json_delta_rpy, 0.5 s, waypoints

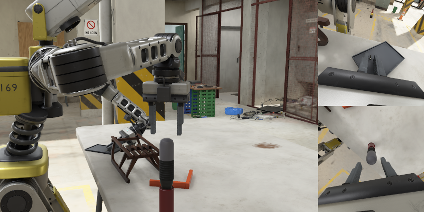R 312 -345 249, 0 0 -100, 87 -50 0, 56. L 292 329 18, -88 -2 -47, -2 100 -1, 16. Base. Camera 22 -1134 447, 32 93 -16, 95 -32 0

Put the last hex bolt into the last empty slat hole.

{"left": {"position": {"x": -0.7, "y": 0.0, "z": -0.9}, "grip": 0.10}}
